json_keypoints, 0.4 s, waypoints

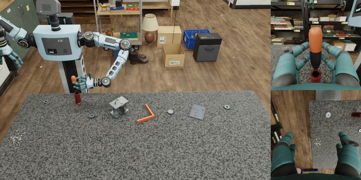R 389 -222 381, 0 0 -100, 0 100 0, 112, tips 19 -66 131, 19 66 131, -19 66 131, -19 -66 131. L 340 145 186, 1 -100 0, -100 -1 0, 24, tips 19 20 130, 19 -21 130, -19 -21 131, -19 20 131. Base. Camera 1597 554 1146, -77 1 -63, 2 100 0
{"right": {"points": [389.2, -222.7, 500.8, 388.7, -288.2, 380.6, 389.0, -156.5, 381.0], "thumb": [18.6, -65.8, 131.2], "index": [18.6, 65.7, 131.2], "middle": [-18.6, 65.7, 131.2], "ring": [-18.6, -65.7, 131.2]}, "left": {"points": [339.1, 264.9, 186.8, 317.5, 144.8, 186.3, 361.9, 145.0, 186.2], "thumb": [18.6, 19.6, 130.1], "index": [18.6, -21.1, 130.3], "middle": [-18.6, -20.6, 130.5], "ring": [-18.6, 20.1, 130.6]}, "base": [0.0, 0.0, 0.000]}

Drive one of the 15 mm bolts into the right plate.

{"right": {"points": [388.7, -223.0, 500.9, 388.3, -288.4, 380.7, 388.5, -156.7, 381.2]}, "left": {"points": [346.6, 263.0, 261.3, 328.0, 143.6, 258.4, 357.3, 142.6, 261.3], "thumb": [18.6, -3.0, 120.5], "index": [18.6, 14.6, 110.9], "middle": [-18.6, 15.0, 111.1], "ring": [-18.6, -15.4, 111.0]}}
